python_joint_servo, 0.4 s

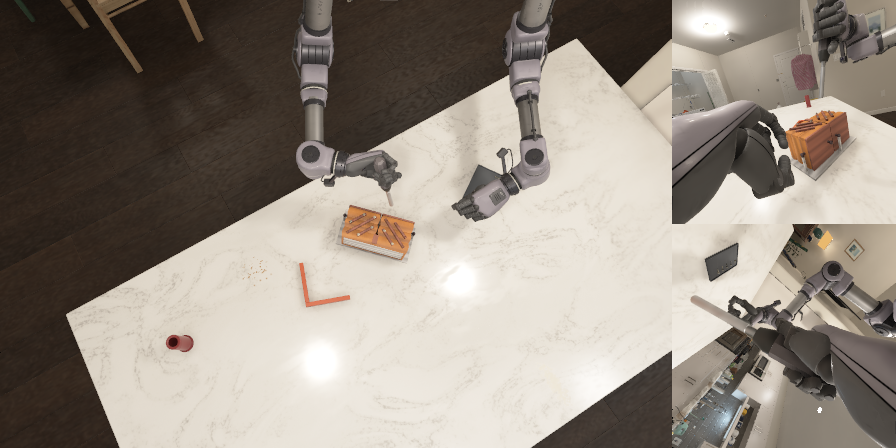R joints -5 7 89 -81 78 -8, 430 -65 337, 77 64 3, -64 77 -1, 0, tips 64 97 78, 20 32 76, 5 29 63, -10 28 59, -27 39 71. L joints -5 10 93 77 -64 -57, 407 125 149, 2 -60 -80, -67 59 -45, 1, tips 15 -35 108, 22 -58 110, 5 -44 74, -11 -40 66, -27 -38 59. Torso joints 630. Base. Camera 820 -215 1358, -29 0 -96, 2 100 0
right.servo_j([-0.092, 0.118, 1.554, -1.407, 1.353, -0.141])
right.gripper.move(0.000)
right.move_thumb(0.064, 0.097, 0.078)
right.move_index(0.020, 0.032, 0.076)
right.move_middle(0.005, 0.029, 0.063)
right.move_ring(-0.010, 0.028, 0.059)
right.move_little(-0.027, 0.039, 0.071)
left.servo_j([-0.089, 0.176, 1.619, 1.344, -1.119, -0.996])
left.gripper.move(0.001)
left.move_thumb(0.015, -0.035, 0.108)
left.move_index(0.022, -0.058, 0.110)
left.move_middle(0.005, -0.044, 0.074)
left.move_ring(-0.011, -0.040, 0.066)
left.move_little(-0.027, -0.038, 0.059)
torso.move(0.630)
base.move(0.000, 0.000, 0.000)

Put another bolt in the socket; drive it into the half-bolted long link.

right.servo_j([-0.100, 0.093, 1.558, -1.323, 1.435, -0.223])
right.move_thumb(0.065, 0.095, 0.080)
right.move_index(0.020, 0.033, 0.071)
right.move_middle(0.005, 0.031, 0.059)
right.move_ring(-0.010, 0.029, 0.056)
right.move_little(-0.027, 0.040, 0.069)
left.servo_j([-0.020, 0.160, 1.591, 1.145, -1.362, -1.303])
left.move_index(0.022, -0.058, 0.109)
left.move_ring(-0.011, -0.040, 0.065)
